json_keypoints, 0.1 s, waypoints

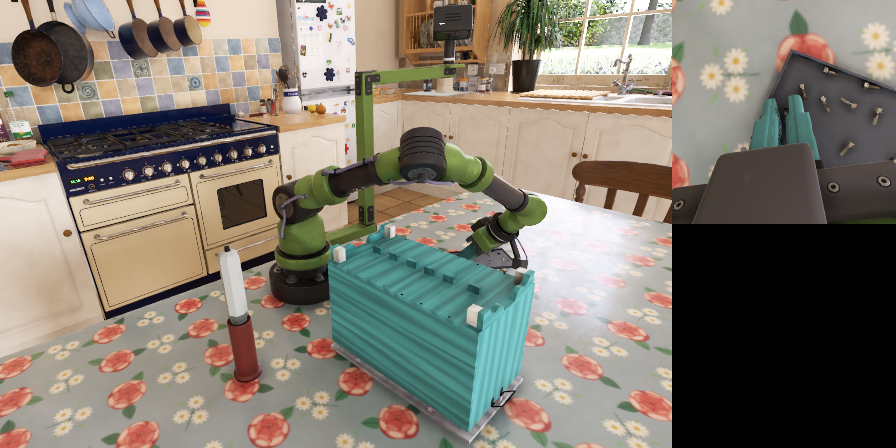R 182 356 22, -64 1 -77, 1 100 0, 10. Camera 718 -415 500, -75 53 -39, 59 80 -5
{"arm": {"points": [259.2, 354.5, 114.1, 181.9, 341.1, 22.1, 182.4, 371.0, 22.2]}}

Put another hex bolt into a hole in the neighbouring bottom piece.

{"arm": {"points": [260.2, 355.0, 113.1, 183.0, 346.0, 21.2, 183.3, 366.0, 21.1]}}
